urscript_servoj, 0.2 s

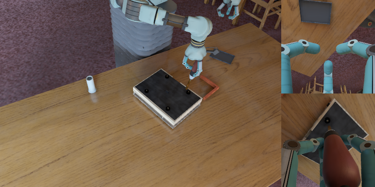R joints 109 23 -113 65 -99 97 -96, 629 -182 237, 6 1 -100, 25 -97 1, 21, tips 0 -15 142, 24 20 147, -8 -6 137. L joints 118 56 -108 110 -109 109 -109, 451 303 260, 0 0 -100, -59 -81 0, 34, tips 0 25 132, 22 -12 133, -22 -12 133. Torso joints 329. Base. Camera 1080 -875 1002, -49 40 -77, 62 78 1
servoj([1.8993, 0.3978, -1.9713, 1.1388, -1.7265, 1.6937, -1.6729]) # right
rq_move(217) # right
set_thumb([0.000, -0.015, 0.142]) # right
set_index([0.024, 0.020, 0.147]) # right
set_middle([-0.008, -0.006, 0.137]) # right
servoj([2.0510, 0.9717, -1.8844, 1.9135, -1.9070, 1.8979, -1.9076]) # left
rq_move(194) # left
set_thumb([0.000, 0.025, 0.132]) # left
set_index([0.022, -0.012, 0.133]) # left
set_middle([-0.022, -0.012, 0.133]) # left
set_torso([0.329])
set_base([0.000, 0.000, 0.0000])

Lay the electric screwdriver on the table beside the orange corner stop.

servoj([1.9013, 0.3993, -1.9705, 1.1419, -1.7271, 1.6935, -1.6708]) # right
rq_move(244) # right
set_thumb([-0.001, 0.001, 0.132]) # right
set_index([-0.003, -0.015, 0.123]) # right
set_middle([0.009, 0.001, 0.129]) # right
servoj([2.0513, 0.9723, -1.8843, 1.9146, -1.9075, 1.8977, -1.9069]) # left
rq_move(195) # left
set_middle([-0.021, -0.013, 0.133]) # left
set_base([0.000, 0.000, 0.0002])
